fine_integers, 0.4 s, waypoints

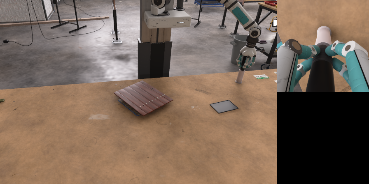R 449 545 141, -3 -2 -100, 50 -87 0, 27, tips 0 -21 145, 20 -6 145, 12 17 144, -12 18 145, -21 -7 145. Base. Camera 1743 -397 864, -82 11 -56, 14 99 0
44924,54471,14057,30287,8029,-578,2668,0,-2147,14482,1981,-623,14483,1225,1695,14448,-1209,1795,14477,-2104,-705,14456,0,0,0

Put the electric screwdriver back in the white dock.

44892,54293,14014,30239,8037,-660,2808,0,-2260,14484,2041,-659,14421,1282,1816,14504,-1312,1830,14512,-2235,-729,14492,1,24,-1
